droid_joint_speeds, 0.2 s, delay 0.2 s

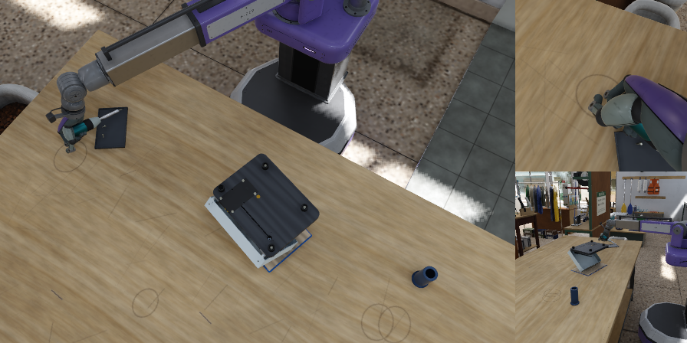R joints 29 86 255 9 -64 67, 803 -335 36, 40 55 -73, 13 -82 -55, 0, tips 35 64 102, 18 32 74, 6 29 74, -8 26 68, -19 28 69. Torso joints 545. Base. Camera 1023 477 1300, -33 -22 -92, -53 85 -2

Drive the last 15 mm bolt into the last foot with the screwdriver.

[0.00, 0.00, 0.000, 0.00, 0.00, 0.00, 1.00, -0.007, 0.006, -0.006, 0.000, 0.000, 0.000, 0.000, 0.000, 0.000, 0.000, 0.000, 0.000, 0.000, 0.000, 0.000, 0.000, 0.000, 0.000, 0.00]
